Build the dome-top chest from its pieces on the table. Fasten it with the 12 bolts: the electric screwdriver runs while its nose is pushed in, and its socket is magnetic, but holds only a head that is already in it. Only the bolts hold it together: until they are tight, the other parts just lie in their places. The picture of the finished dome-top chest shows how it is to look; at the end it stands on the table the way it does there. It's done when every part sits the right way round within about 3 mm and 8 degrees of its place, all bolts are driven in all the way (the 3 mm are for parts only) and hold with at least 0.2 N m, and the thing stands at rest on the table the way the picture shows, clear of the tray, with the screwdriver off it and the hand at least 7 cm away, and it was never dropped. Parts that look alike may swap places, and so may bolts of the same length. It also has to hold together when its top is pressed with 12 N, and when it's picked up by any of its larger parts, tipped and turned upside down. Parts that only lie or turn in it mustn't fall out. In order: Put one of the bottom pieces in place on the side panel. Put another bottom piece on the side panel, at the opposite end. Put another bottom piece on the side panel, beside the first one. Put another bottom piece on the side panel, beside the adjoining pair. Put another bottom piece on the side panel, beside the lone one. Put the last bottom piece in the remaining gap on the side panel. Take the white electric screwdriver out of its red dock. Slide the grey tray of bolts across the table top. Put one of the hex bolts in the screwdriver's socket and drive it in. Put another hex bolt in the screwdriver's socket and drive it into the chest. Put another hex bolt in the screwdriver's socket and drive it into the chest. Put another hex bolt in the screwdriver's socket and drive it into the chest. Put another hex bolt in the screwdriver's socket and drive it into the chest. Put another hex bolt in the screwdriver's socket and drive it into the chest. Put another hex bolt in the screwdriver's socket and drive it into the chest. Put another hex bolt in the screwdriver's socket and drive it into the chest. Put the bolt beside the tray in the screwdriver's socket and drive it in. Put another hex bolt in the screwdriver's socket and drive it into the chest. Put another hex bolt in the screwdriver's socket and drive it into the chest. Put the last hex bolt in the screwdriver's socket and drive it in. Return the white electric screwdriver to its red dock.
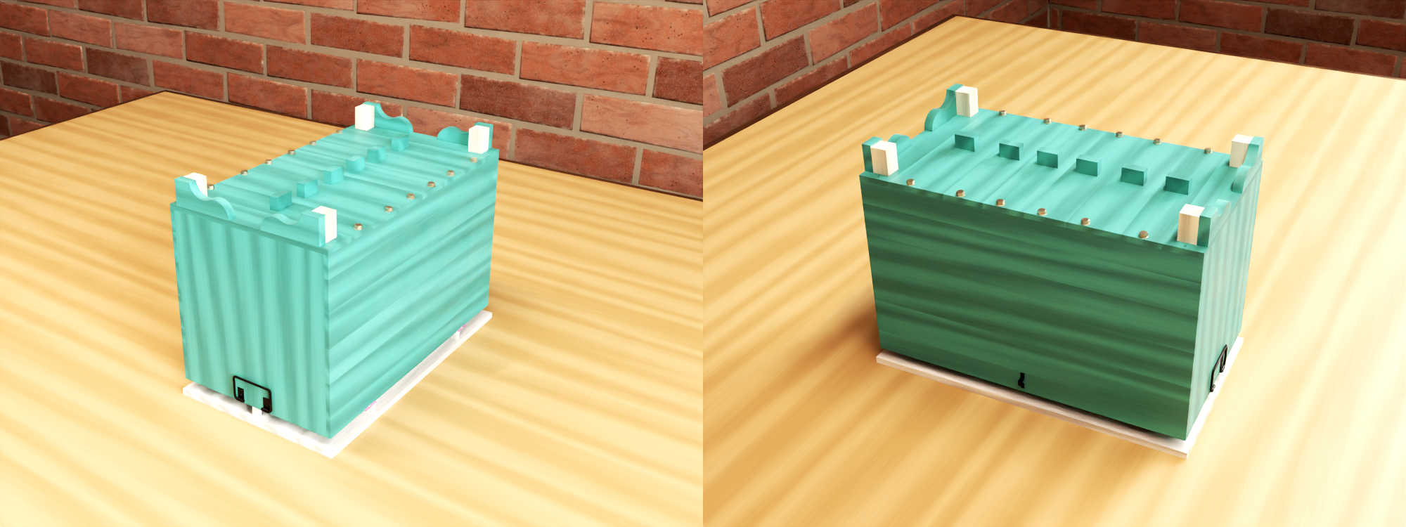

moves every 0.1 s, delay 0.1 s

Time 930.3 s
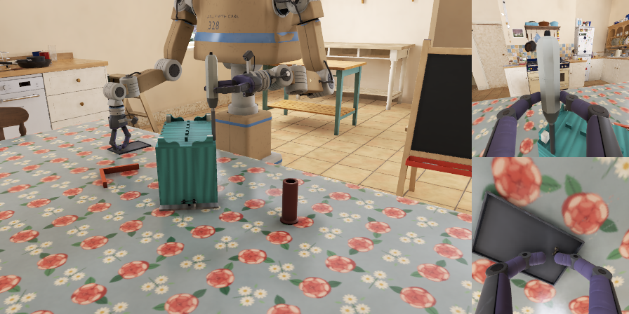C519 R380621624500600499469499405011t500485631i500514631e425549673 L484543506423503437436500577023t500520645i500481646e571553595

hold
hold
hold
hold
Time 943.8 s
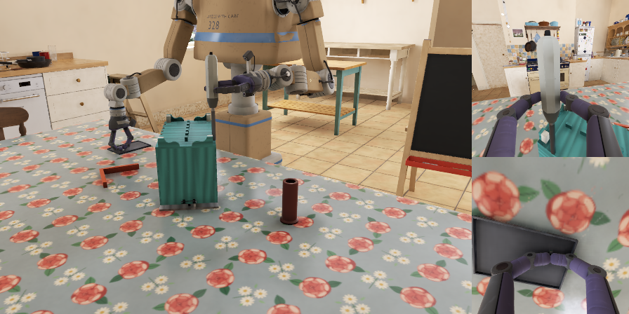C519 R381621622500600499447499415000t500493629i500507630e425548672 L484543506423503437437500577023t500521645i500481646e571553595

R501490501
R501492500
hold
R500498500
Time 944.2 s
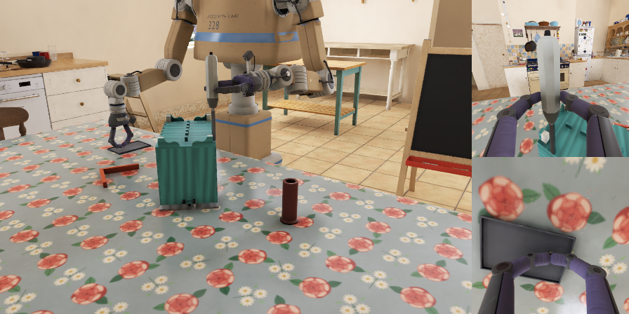C519 R381619622500600499447499415000t500493629i500507630e425548673 L484543506423503437437500577023t500521645i500481646e571553595

hold
hold
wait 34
R501495501 L501500502501497499500
R501488501499501501500 L500492502501492499500
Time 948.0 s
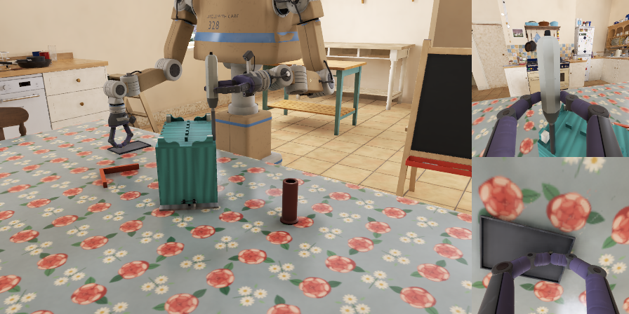C519 R381619622500600499447500415000t500493629i500507630e425548673 L484543506423503437437500577023t500521645i500481646e571553595

R502478500498504502500 L500483503501490499500
R506469498496506502500 L500475504
R510462495494508502500 L500467504501499502500
R514459492493509503500 L498463503505503504500
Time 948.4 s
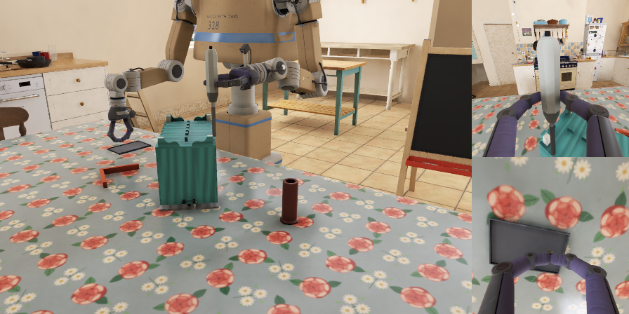C519 R383609621498600495442495419000t500493629i500507630e430551676 L484536507429504429429499571023t500521645i500481646e566554598

R517459489492511503500 L492463504510506506500
R519460487491512502500 L484466507514507507500
R521461486490513502500 L477473512518507508500
R522464485490513502500 L472482516520506508500
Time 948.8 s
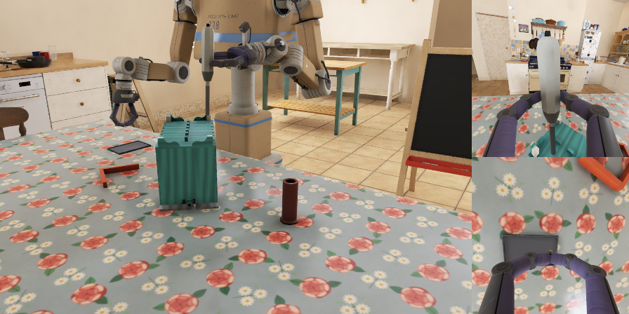C519 R390592616492598484431483430000t500493629i500507630e434552678 L479522509424508436436482574023t500521645i500481646e565551583

R523467484490513501500 L469490518521505508500
R524468481489513501500 L466496519521504508500
R524470479489512501500 L467502520519502507500
R525470476488511500500 L468506521519500506500
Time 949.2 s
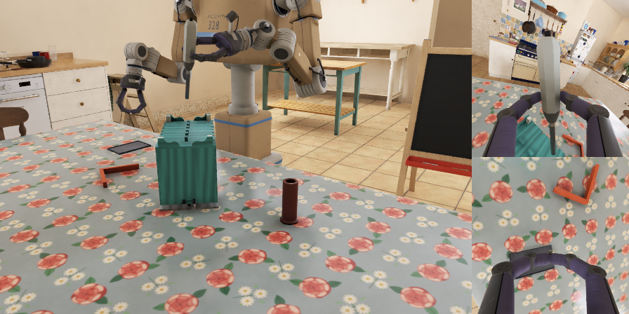C519 R398581610486595473421473445000t500493629i500507630e435553679 L468520515419516444443457570023t500521645i500481646e558549577

R526471474488511500500 L469508522518500506500
R526472473489511499500 L471510522517500506500e465505522
R525472471489510499500 L472512523517499505500e458506535
R522474471490509499500 L473514524517499504500e459503541
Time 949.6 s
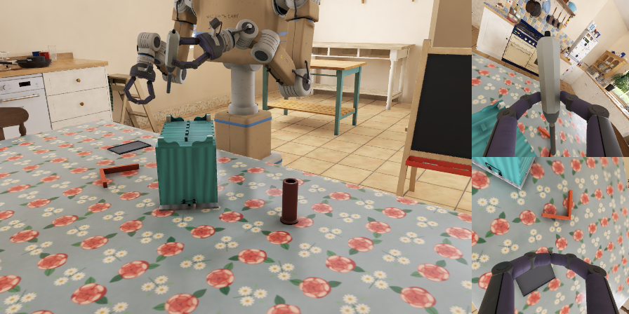C519 R410568597480589460413465466000t500493629i500507630e429551676 L453525524417523449449433554023t500521645i500481646e541551586

R520476470490508499500 L473515525516499504500
R518479472491507499500 L475515525515499504500
R516483475493505499500 L478515526514498504500e491501520
R512487480496503499500 L481514527513498503500e500502511
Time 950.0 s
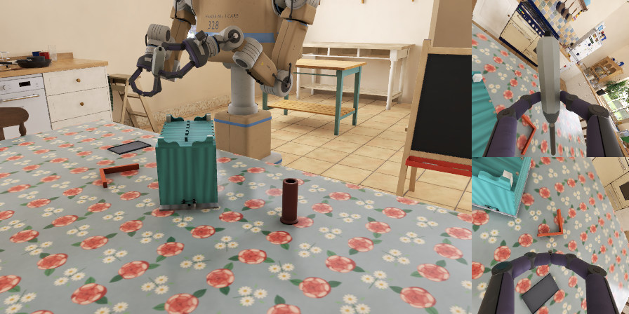C519 R417559585475584452410462481000t500493629i500507630e425546667 L442532534416529454452420536023t500521645i500481646e532551599

R507492487497501499500 L485514526510499502500e505503505
L490510522506499502500
R501498500499500500500 L494507516
L498502509
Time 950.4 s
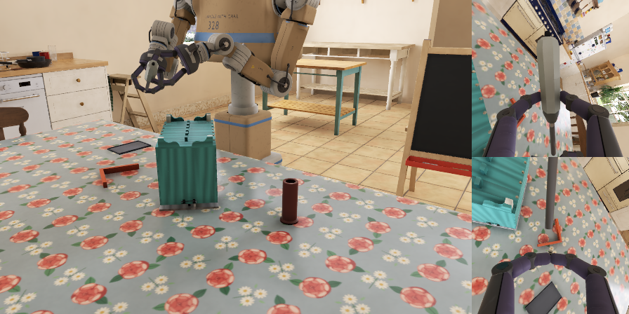C519 R420557580475583449409462484000t500493629i500507630e425545665 L436538543416532456454415525023t500521645i500481646e534552602

L500499503500500500500
hold
hold
hold
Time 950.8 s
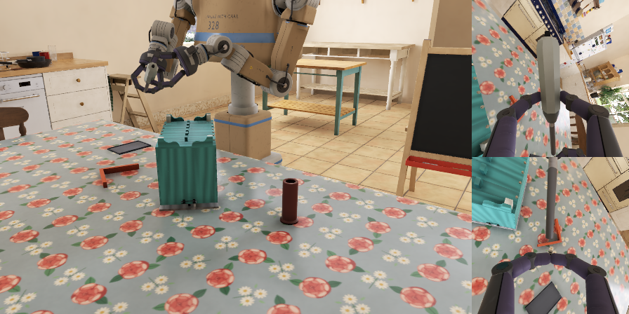C519 R420557580475583449409462484000t500493629i500507630e425545665 L435538544416533456454415525023t500521645i500481646e534552603

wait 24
Rt500504497
hold
hold
hold
